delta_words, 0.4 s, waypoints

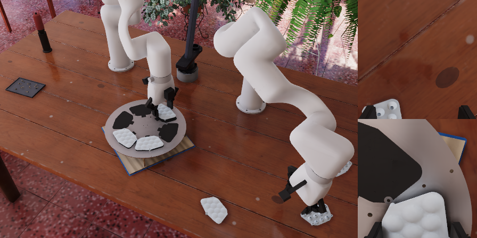R -67 929 1002, 0 100 0, 75 0 66, 66. L 366 939 598, -14 99 7, -43 -13 89, 78. Camera 1015, 0 70 71, 100 0 0

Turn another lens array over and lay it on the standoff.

R right 0 close 4 L right 49 down 34 near 24 tipnear 5 cw 4 tipright 8
